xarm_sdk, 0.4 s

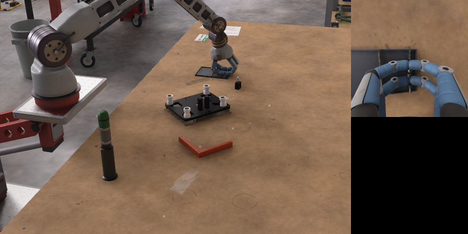R 786 579 6, 16 24 -96, 99 -2 16, 0, tips 18 -7 129, 18 6 129, -18 8 130, -18 -8 129. Base. Camera 1272 -1524 928, -29 84 -46, 95 31 -4
arm.set_servo_cartesian([786.2, 579.2, 5.7, 170.3, -13.7, 91.4])
arm.set_gripper_position(0)
arm.move_thumb(18.4, -6.8, 129.4)
arm.move_index(18.4, 5.5, 129.2)
arm.move_middle(-18.4, 7.8, 129.6)
arm.move_ring(-18.4, -8.0, 128.8)
base.move(0.0, 0.0, 0.0)

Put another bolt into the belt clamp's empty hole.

arm.set_servo_cartesian([786.3, 579.3, 8.4, 170.2, -13.7, 91.5])
arm.move_thumb(18.4, -4.5, 128.1)
arm.move_index(18.4, 1.7, 127.4)
arm.move_middle(-18.4, 3.2, 127.4)
arm.move_ring(-18.4, -3.9, 127.6)
